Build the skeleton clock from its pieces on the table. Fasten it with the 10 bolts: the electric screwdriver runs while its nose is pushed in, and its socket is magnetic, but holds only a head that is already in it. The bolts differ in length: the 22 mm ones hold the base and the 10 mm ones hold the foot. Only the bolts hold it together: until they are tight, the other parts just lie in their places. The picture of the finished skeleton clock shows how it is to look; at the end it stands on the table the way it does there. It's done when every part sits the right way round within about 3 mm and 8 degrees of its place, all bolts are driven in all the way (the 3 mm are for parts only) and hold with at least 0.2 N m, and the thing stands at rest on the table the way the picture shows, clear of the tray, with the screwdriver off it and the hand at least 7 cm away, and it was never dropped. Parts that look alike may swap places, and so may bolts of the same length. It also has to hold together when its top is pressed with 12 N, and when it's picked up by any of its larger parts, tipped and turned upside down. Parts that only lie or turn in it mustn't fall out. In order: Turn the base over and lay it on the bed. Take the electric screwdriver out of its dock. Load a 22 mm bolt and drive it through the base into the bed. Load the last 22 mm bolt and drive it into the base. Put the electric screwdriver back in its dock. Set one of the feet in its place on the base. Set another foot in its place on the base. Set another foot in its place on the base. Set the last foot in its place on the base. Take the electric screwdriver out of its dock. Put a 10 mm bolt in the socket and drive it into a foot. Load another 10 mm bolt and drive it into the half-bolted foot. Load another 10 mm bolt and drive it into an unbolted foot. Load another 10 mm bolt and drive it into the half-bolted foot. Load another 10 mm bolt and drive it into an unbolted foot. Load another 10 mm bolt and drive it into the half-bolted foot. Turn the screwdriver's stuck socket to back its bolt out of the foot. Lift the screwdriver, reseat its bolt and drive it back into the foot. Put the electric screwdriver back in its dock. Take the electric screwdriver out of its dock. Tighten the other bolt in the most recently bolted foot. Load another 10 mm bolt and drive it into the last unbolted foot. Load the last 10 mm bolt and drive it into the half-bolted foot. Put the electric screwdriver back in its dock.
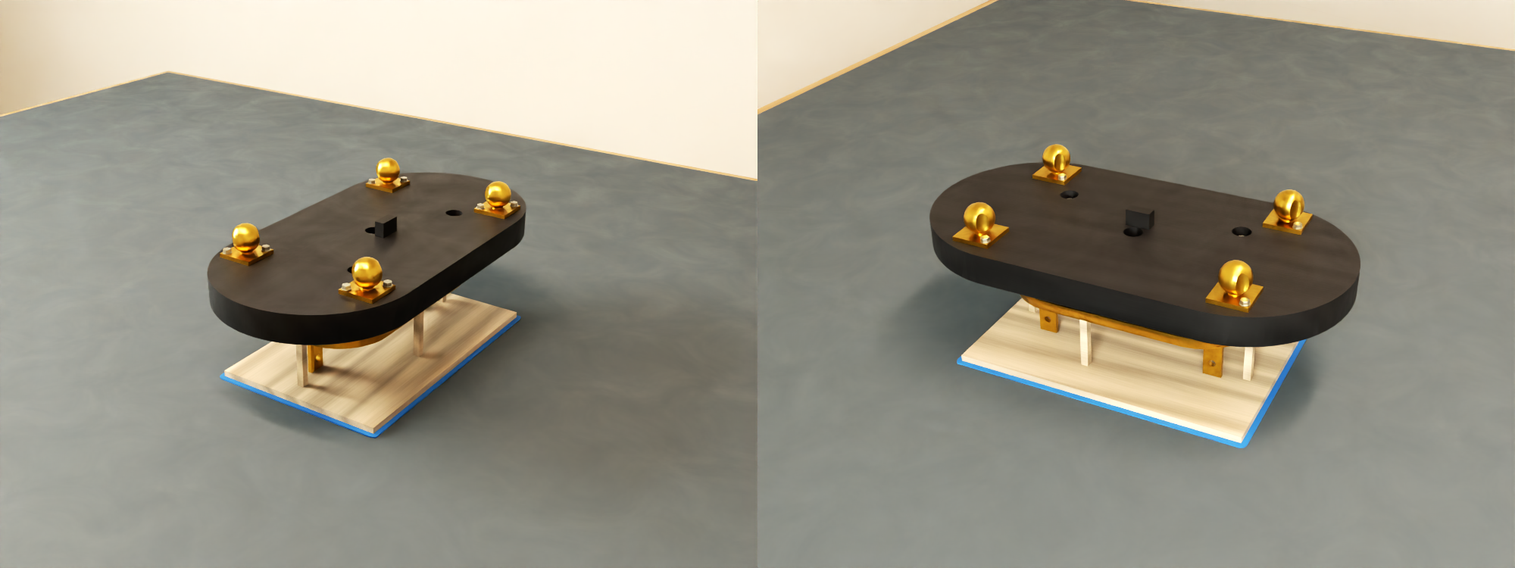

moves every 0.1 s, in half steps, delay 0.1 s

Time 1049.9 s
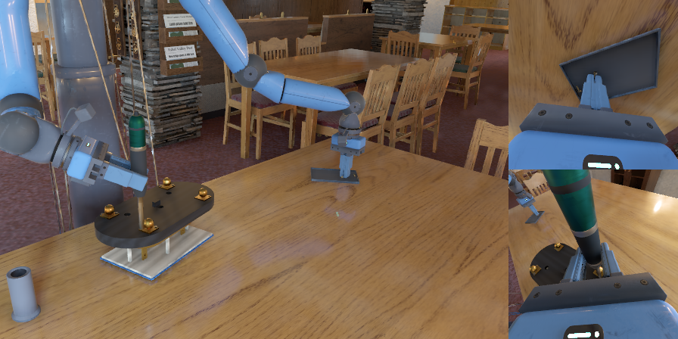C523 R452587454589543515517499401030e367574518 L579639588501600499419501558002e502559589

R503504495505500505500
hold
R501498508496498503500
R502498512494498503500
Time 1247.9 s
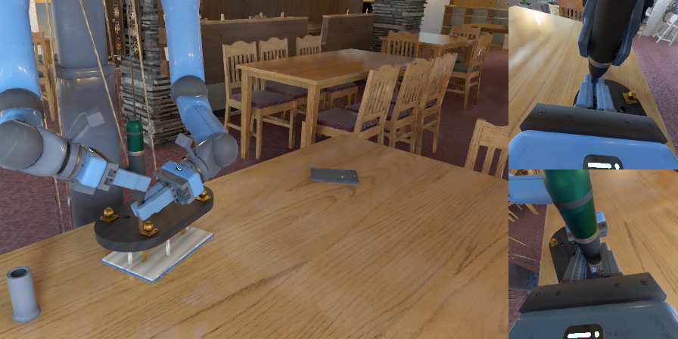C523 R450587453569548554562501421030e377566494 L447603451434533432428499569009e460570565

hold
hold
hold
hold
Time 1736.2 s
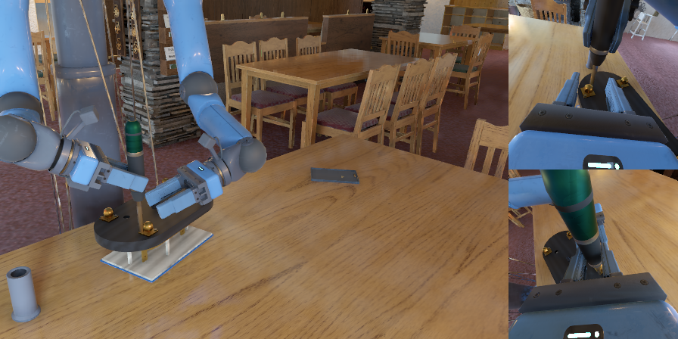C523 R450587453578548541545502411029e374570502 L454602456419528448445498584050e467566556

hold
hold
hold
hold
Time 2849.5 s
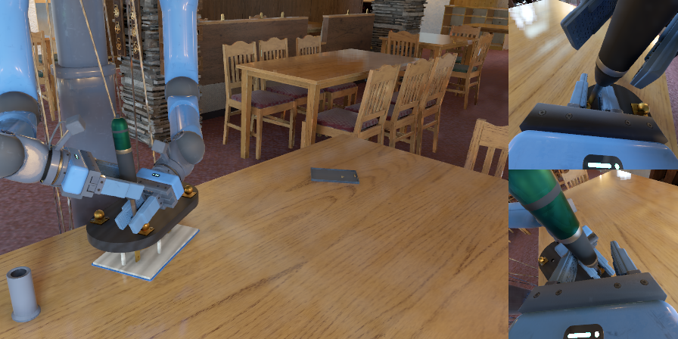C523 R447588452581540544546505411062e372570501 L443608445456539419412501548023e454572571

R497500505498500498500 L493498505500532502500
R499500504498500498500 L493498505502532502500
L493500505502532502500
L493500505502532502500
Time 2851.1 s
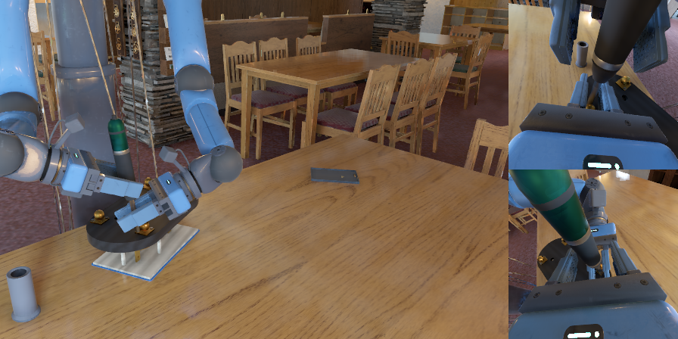C523 R447588453581540543546502411062e372570503 L439607449415539464461499592023e466560542

hold
hold
hold
hold
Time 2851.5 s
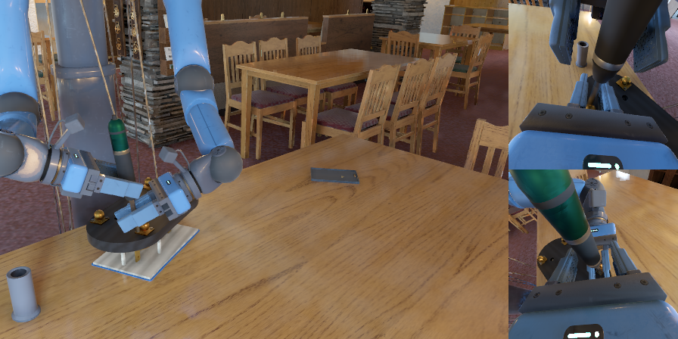C523 R447589453581540543546502411062e372570503 L439607449415539464461499592023e466560542

hold
hold
hold
hold
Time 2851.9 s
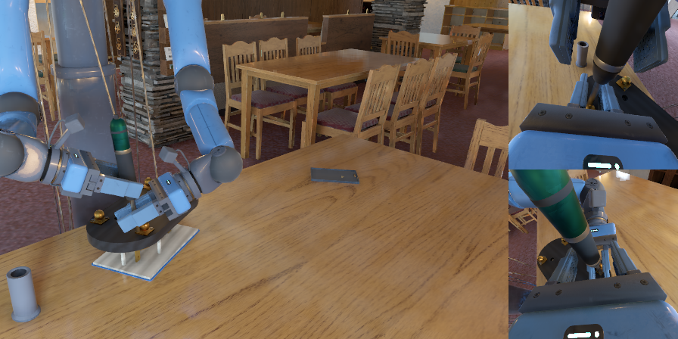C523 R447589453581540543546502411062e372570503 L439607449415539464461499592023e466560542

hold
hold
hold
hold
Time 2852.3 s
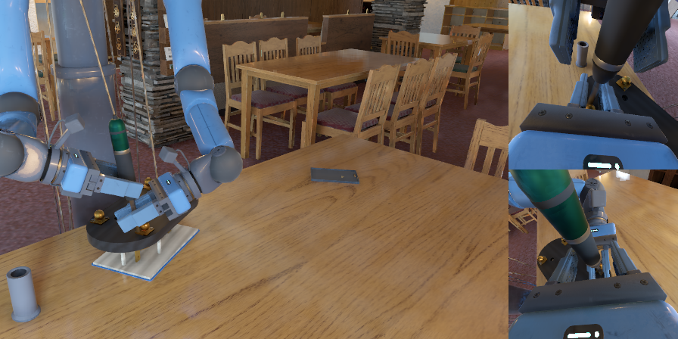C523 R447588453581540543546502411062e372570503 L439607449415539464461499592023e466560542

hold
hold
hold
hold
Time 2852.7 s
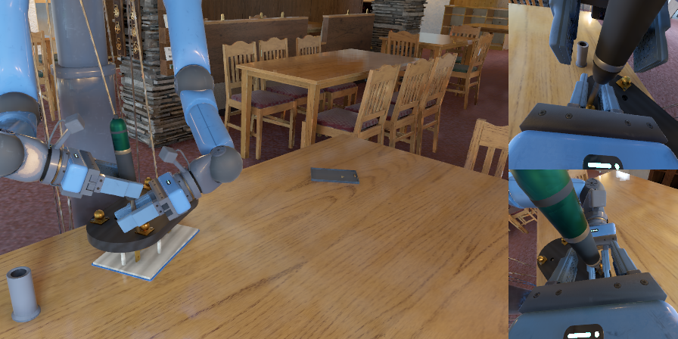C523 R447589453581540543546502411062e372570503 L439607449415539464461499592023e466560542

hold
hold
hold
hold
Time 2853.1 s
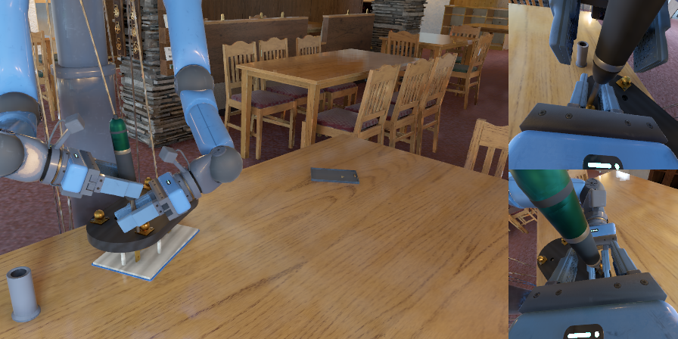C523 R447589453581540543546502411062e372570503 L439607449415539464461499592023e466560542

hold
hold
hold
hold
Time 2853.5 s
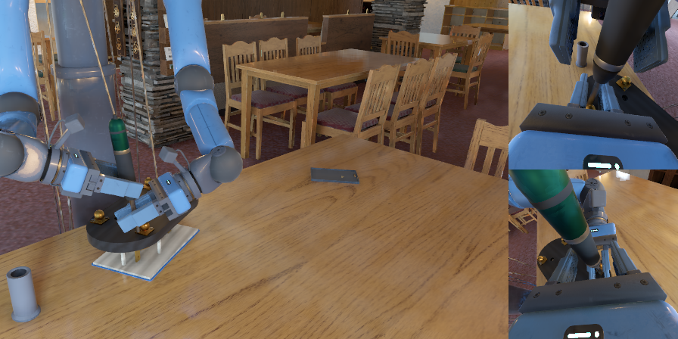C523 R447589453581540543546502411062e372570503 L439607449415539464461499592023e466560542

hold
hold
R500500500500500500488 L500498500500500500503
R498500500500500498500 L498498500
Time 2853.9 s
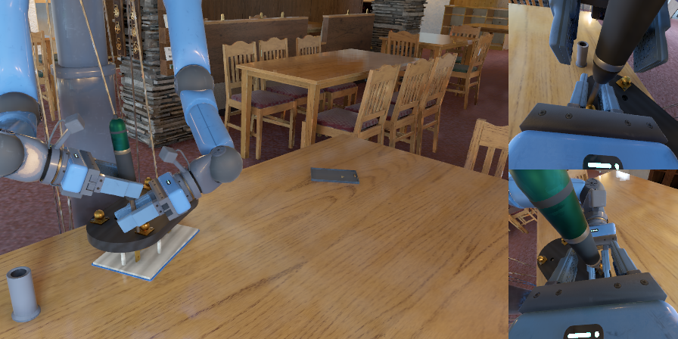C523 R447589453581540543546502411062e372570503 L439607449415539464461499592023e466560542

R496500501499500496475
R496500501499500496500
R496498501497500496500 L500500500500500500496
hold
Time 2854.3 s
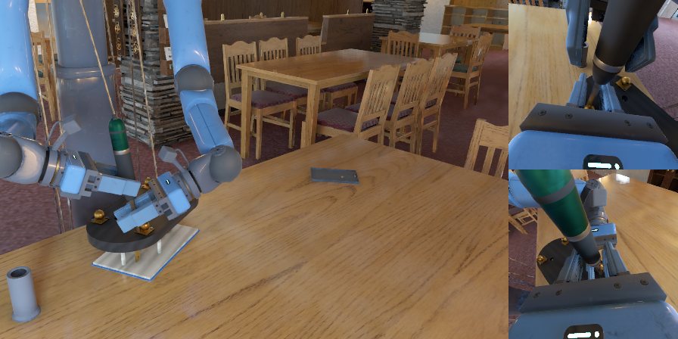C523 R446589453582538543546501411037e371570503 L439607449415540464461499592026e465560542

hold
L500500502500500500478
hold
hold
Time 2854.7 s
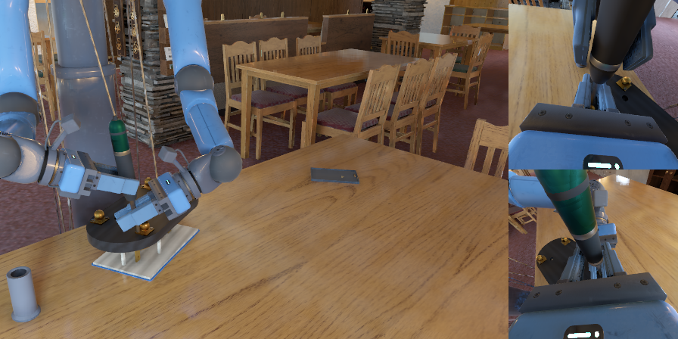C523 R446588453582538542546500411037e371570503 L439607449415539464461499592014e465560542

R500500502 L498500502
hold
hold
R500500500502500500500
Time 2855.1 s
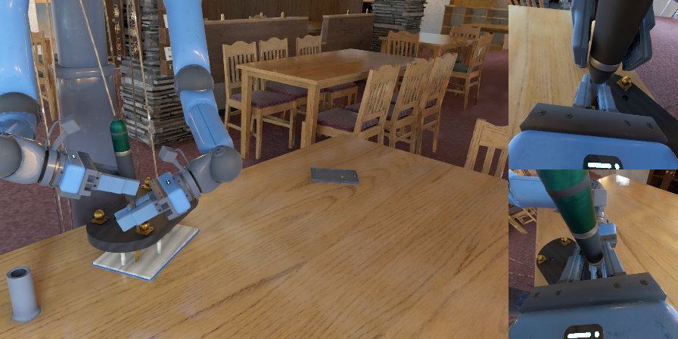C523 R446589453582538542546500411037e371570503 L439607449415539464461500592014e465560542

R503498495504500501500 L500500500502494502500
R505498493507500505500 L502500498502486502500
R505498495505500505500 L502500498502484502500
R504498497503500504500 L502500498502484502500
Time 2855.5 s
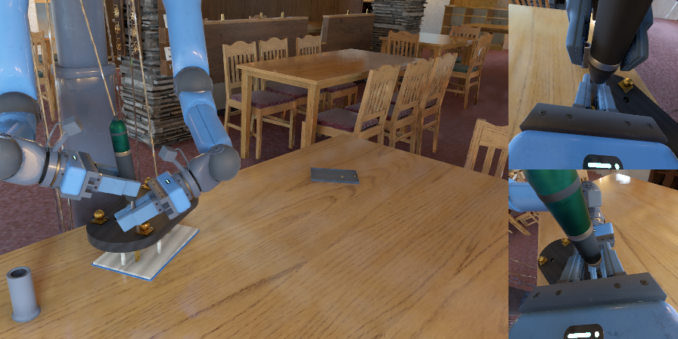C523 R447589452581538544546504411037e372570502 L439607448418539458455500589014e465561545

R502498498 L502500498502484502500
R502498498 L502498498502482500500
R504498497502500502500 L502498498502482500500
R506498499503500506500 L502498498502484502500
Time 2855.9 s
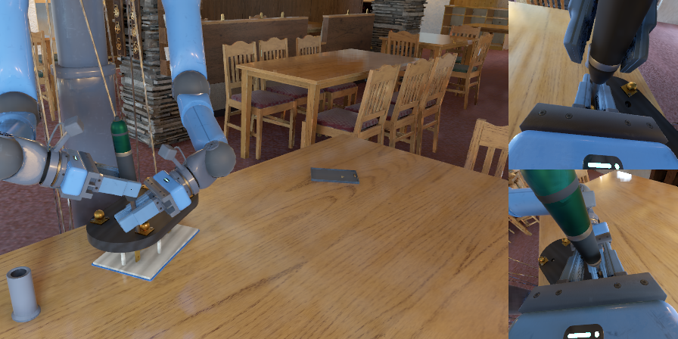C523 R447589451581539544546506411037e372570501 L440607447424539449444500583014e462565551

R508498499501500506500 L502498500502484502500
R508496497501500504500 L502498500502484502500
R506496497 L502500498502484500500
R504496499500502498500 L502500498502484500500
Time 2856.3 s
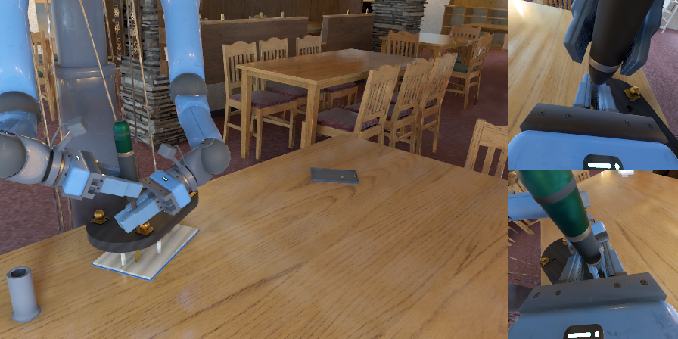C523 R448589451579541546546509412038e373569500 L440607447430539440435499576014e460567556

R502496500497502496500 L502500498502482500500
R500498498497502496500 L502500500502482502500
R502498498 L504500499502484502500
R504500497502500502500 L504500501502484502500
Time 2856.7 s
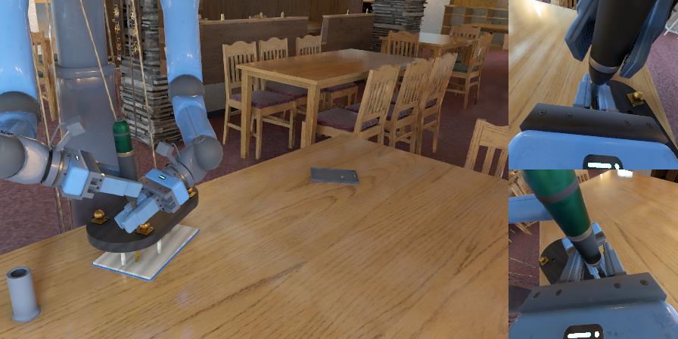C523 R448589451580540544546507411037e373569500 L441607446438540432426501567014e458569561

R506498497503500506500 L504500499503482504500
R508498497501500506500 L502500500503484504500
R506498497 L502500500502484502500
R504498497500502498500 L502500500502484502500
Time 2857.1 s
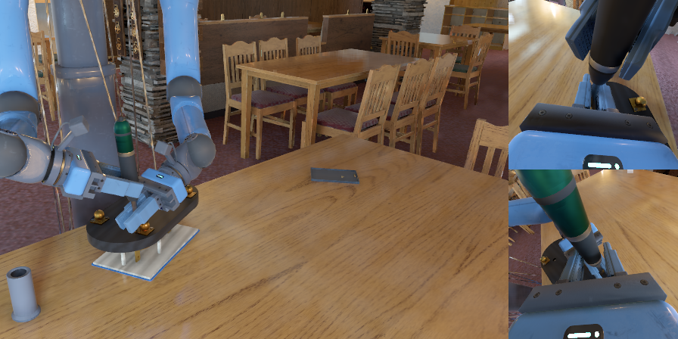C523 R448589451578542546546509412038e373569499 L442607445447539425418500558014e456571565

R502498498499502494500 L502500500502484502500
R500498498 L502500500503484504500
R502498498 L504500499503482504500
R506498497501502504500 L504500501503484504500
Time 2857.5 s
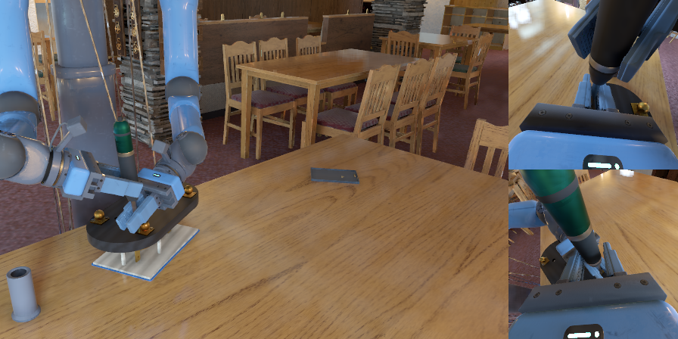C523 R448589451580540545546508412037e373569500 L443607445456539419412501548014e455572569

L502500502503490504500
hold
hold
hold
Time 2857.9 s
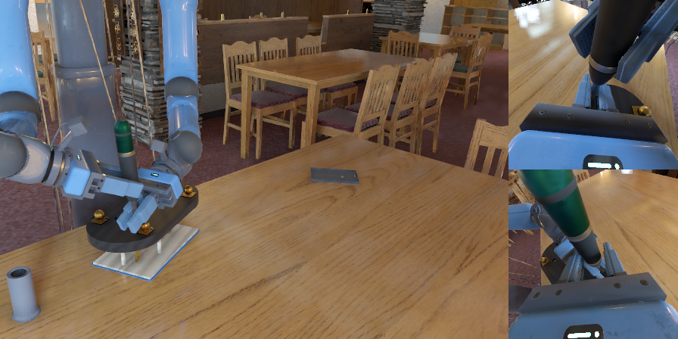C523 R448589451579541545546509411038e373569500 L443607445461539417409501542014e454572571

hold
hold
hold
R504498497500500500524 L498500502503500504514
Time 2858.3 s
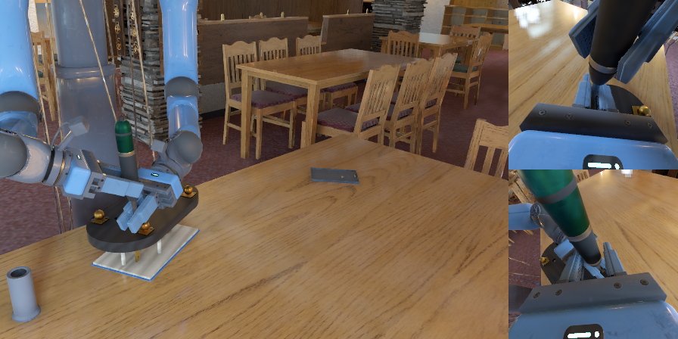C523 R448589451579541545546509411038e373569500 L443607445461539416409501542014e454572571

L498500502503500504509
hold
hold
R500498500
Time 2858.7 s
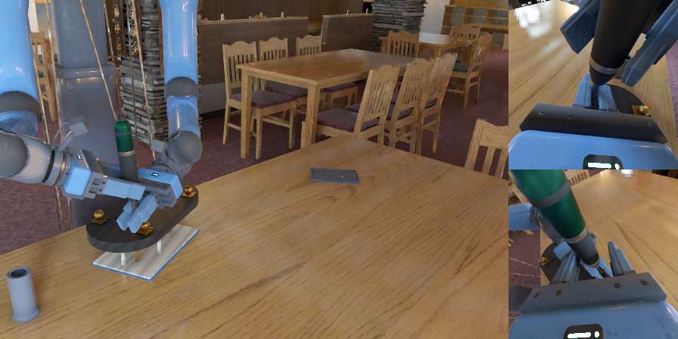C523 R448588451579541545546509412060e373569499 L443607445461539417409501543019e454572571

hold
R498500502498500498500
R499500504497500496500
R499500504495502497500 L498500502500506500500
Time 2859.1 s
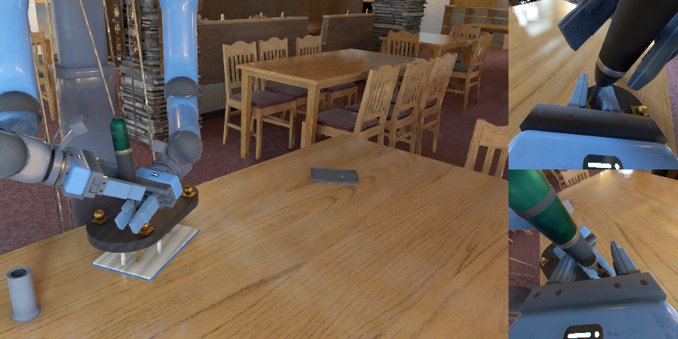C523 R448588451579541545546508412062e373569499 L443607445461540417409499542023e454572571

R496500503495502497500 L497500505500520502500
R494502503497500496500 L495500505500530502500
R497502505497500496500 L494498503500532500500
R499502504495500497500 L492498503500532500500
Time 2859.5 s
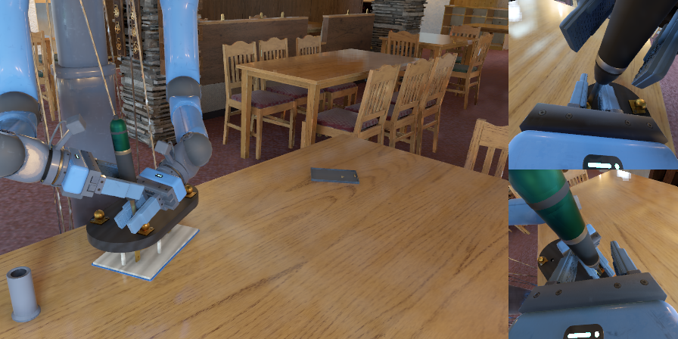C523 R447589452581540543545504411062e372570501 L442607446448539424417499556023e455571568

R498500502498500498500 L493498505500532500500
R498498500 L493498507500532500500
L493500507500532500500
L495500507502532502500
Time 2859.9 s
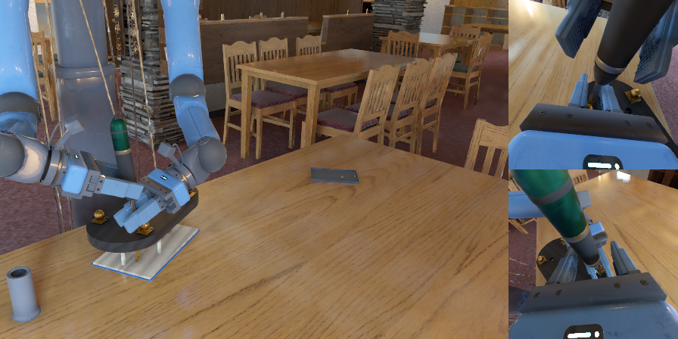C523 R447589452581540542545502411062e372570502 L440607447431539439433499574023e459569559

L495500507502532500500
L495500509502532500500
L496500511502532500500
L497498509500526500500
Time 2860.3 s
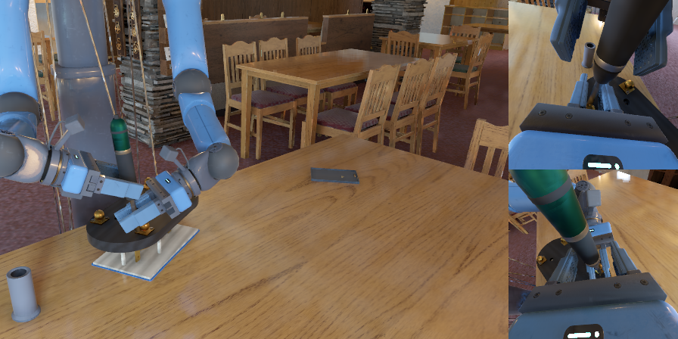C523 R447589452581540543545503411062e372570502 L439607449418539457453498588023e464563548

hold
hold
hold
hold
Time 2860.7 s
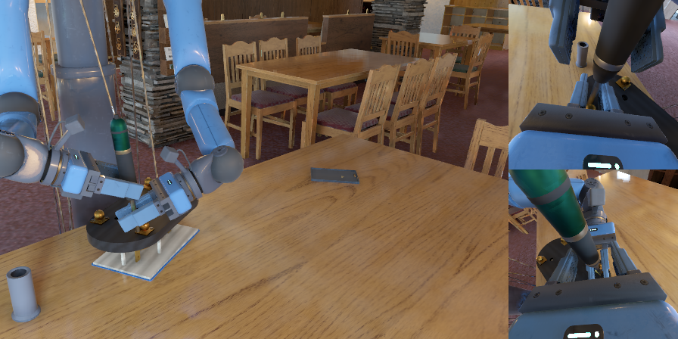C523 R447589452581540543545503411062e372570502 L439607449415539464461499592023e466560542

hold
hold
hold
hold
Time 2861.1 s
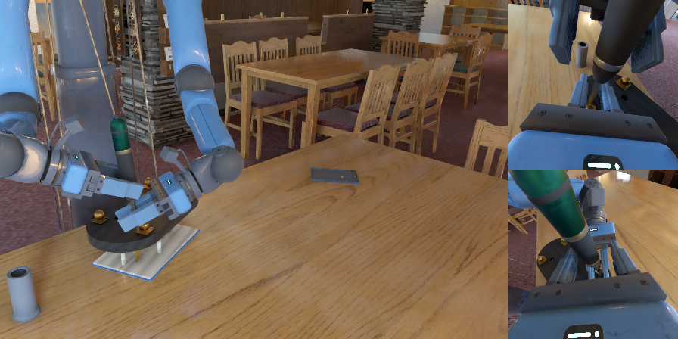C523 R447589452581540543545503411062e372570502 L439607449415539464461499592023e466560542

hold
hold
hold
hold
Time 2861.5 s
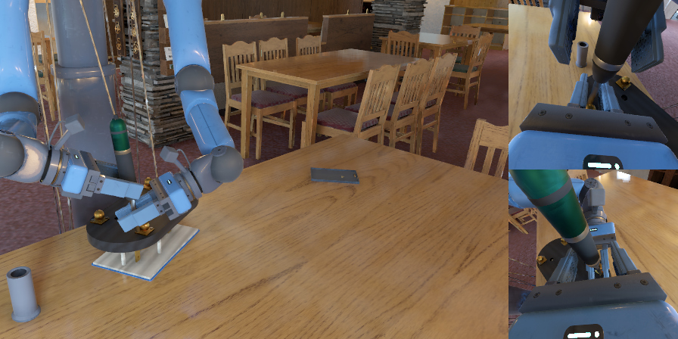C523 R447589452581540543545503411062e372570502 L439607449415539464460499592023e466560542

hold
hold
hold
hold
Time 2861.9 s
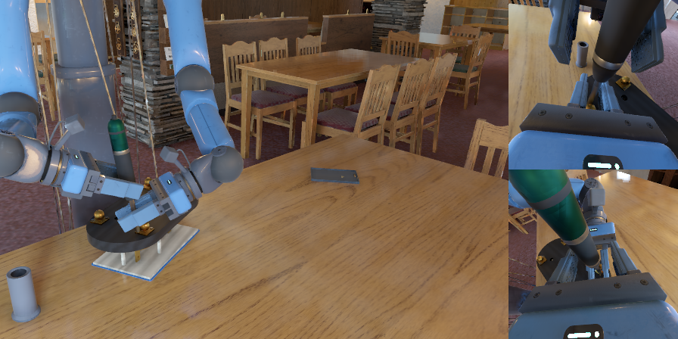C523 R447589452581540543545503411062e372570502 L439607449415539464460499592023e466560542

hold
hold
hold
hold
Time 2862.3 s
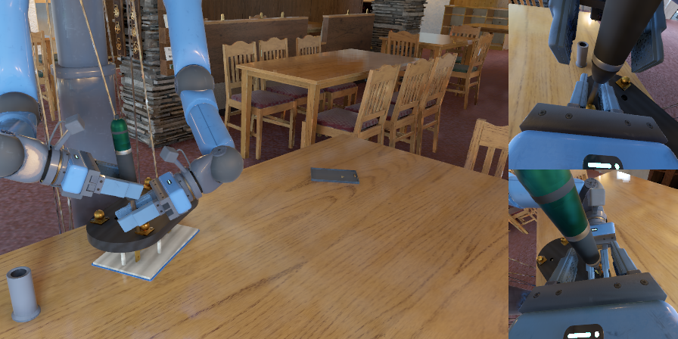C523 R447589452581540543545503411062e372570502 L439607449415539464460499592023e466560542

hold
hold
hold
hold
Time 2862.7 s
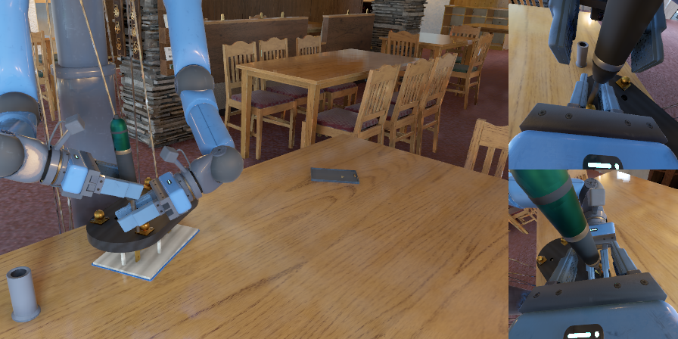C523 R447589452581540543545503411062e372570502 L439607449415539464460499592023e466560542

hold
hold
hold
hold
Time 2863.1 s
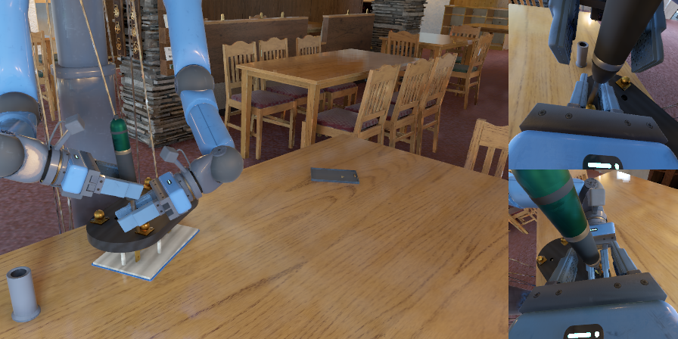C523 R447589452581540543545503411062e372570502 L439607449415539464460499592023e466560542

hold
hold
hold
hold
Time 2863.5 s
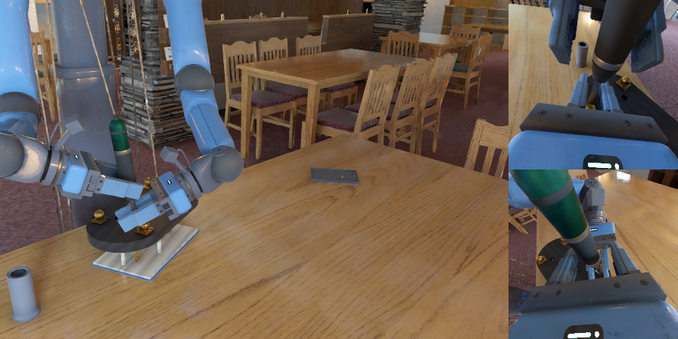C523 R447589452581540543545503411062e372570502 L439607449415539464460499592023e466560542

hold
hold
hold
R500500500500500500488 L500500500500500500503
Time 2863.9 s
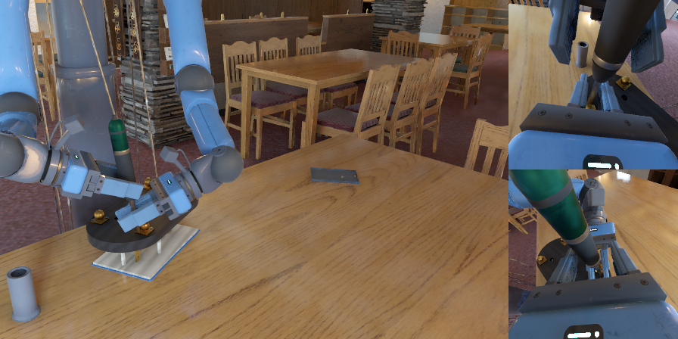C523 R447589452581540543545503411062e372570502 L439607449415539464460499592023e466560542

R498498500500500498500
R496498501499500496475 L500498500
R494498501499500496500 L500498502500500500497
R496500501499500496500
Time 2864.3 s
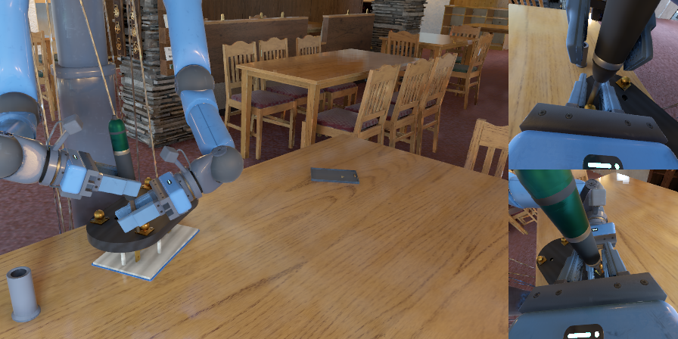C523 R447589452582538543545502411037e372570503 L439607449415539464460499592026e466560542

R498500500
L500500500500500500506
L500500500500500500478
hold
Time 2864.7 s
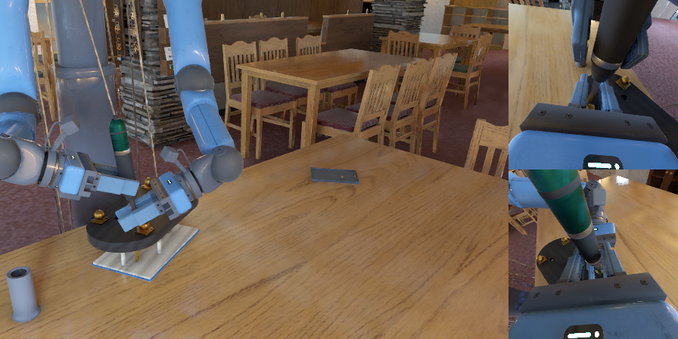C523 R446589452582537542546501411037e371570503 L439607449415539464461499592016e466560543

hold
hold
hold
hold
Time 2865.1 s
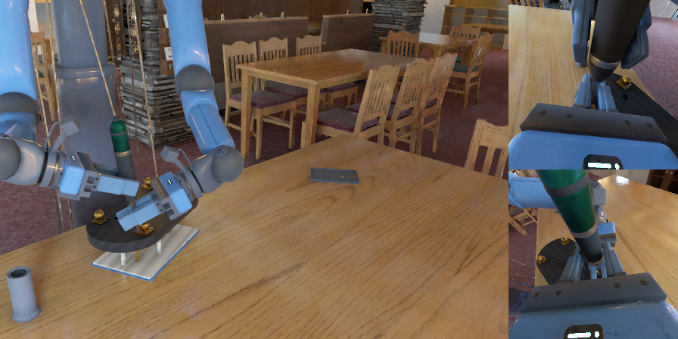C523 R446589452582537542545501411037e371570503 L439607449415539464460500592014e466560543

hold
R502498498503500504500 L498498500502494502500
R503498495507500505500 L499498496502488502500
R503500495505500505500 L499498496502486502500
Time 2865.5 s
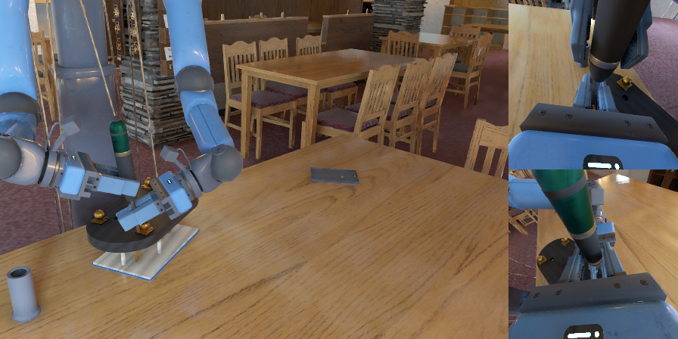C523 R447589452582538543545503411037e371570502 L439607449417539461458499591014e465560544

R504500497 L499498496502484500500
R502500500502500502500 L499498496500484500500
R502498500 L499498496500484502500
R504498497500500502500 L499498496502484502500
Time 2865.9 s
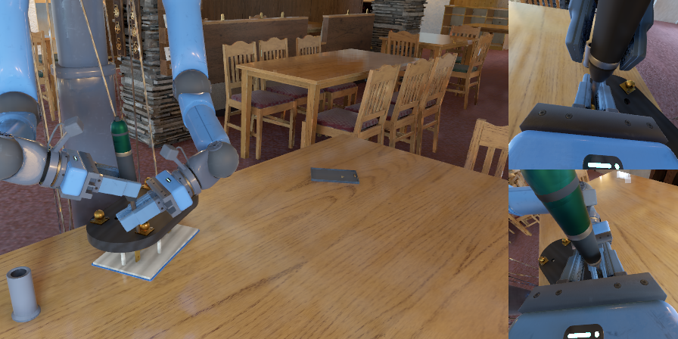C523 R447589452581539544546506411037e372570501 L440607448422539452448500585014e463564549

R506498497501500504500 L499498496502484502500
R506500497503500506500 L499498496500484502500
R506500497503500506500 L499498496500484500500
L499500496502484500500
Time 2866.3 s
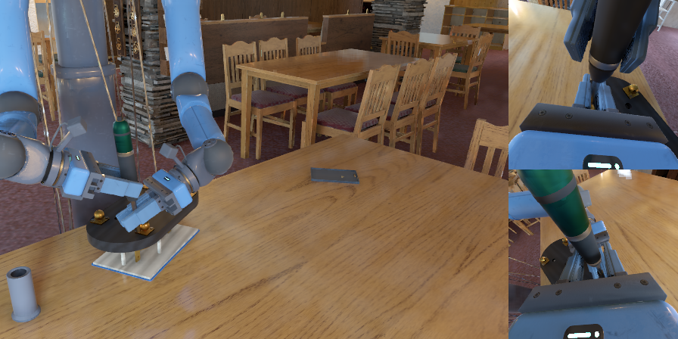C523 R448589451579541545546509412038e373569500 L441607447428539443438499578014e461567555

R501498496498502498500 L497500496502482500500
R499496496497502496500 L497500496502484502500
R498496498499502496500 L499500496502484502500
R500498498 L499500496500484502500
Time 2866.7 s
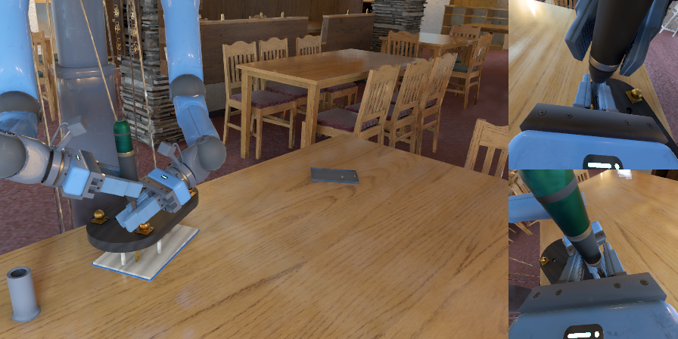C523 R448589451580540545546508411037e373569500 L441607447436540435429500570014e459569560

R501498496500500502500 L499500496501484504500
R503500495501500506500 L499502496503482504500
R505500495501500506500 L500502498503484504500
R506500497500500502500 L500502498502484502500
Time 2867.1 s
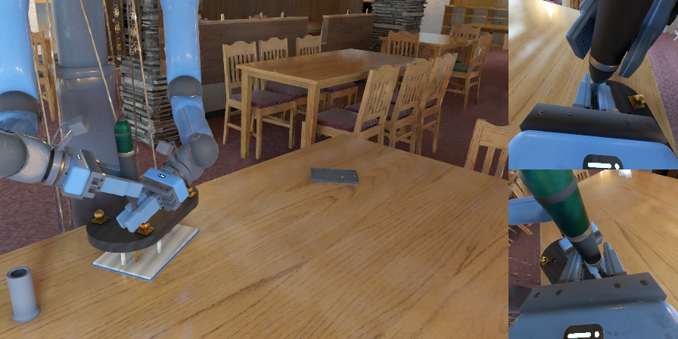C523 R448589452579542545546509412038e373569500 L442607446444539427420500560014e457571565

R501500496500502498500 L500502498502484502500
R499498496499502496500 L500502498502484502500
R499498496499502496500 L500502498503484504500
L502502498503484504500
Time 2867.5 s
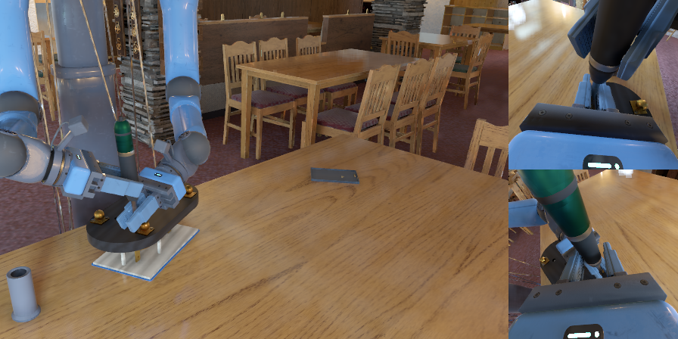C523 R448589452579541545546508411037e373569500 L443607445454540421414501550014e455572569

R504498497500500502500 L502502498503484504500
R504498497 L500500498503488504500
hold
hold
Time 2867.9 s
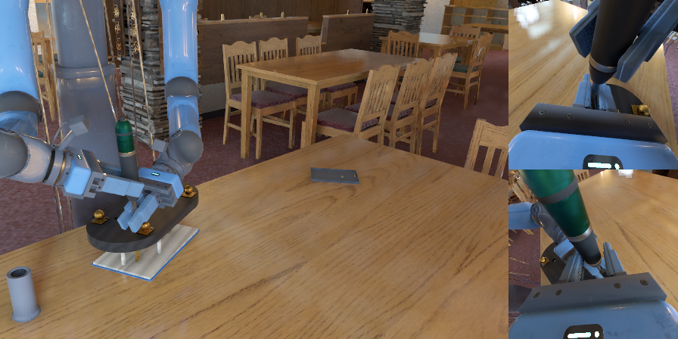C523 R448589452579541545546509412038e373569500 L443607445461539417409501542014e454572571

hold
hold
hold
hold
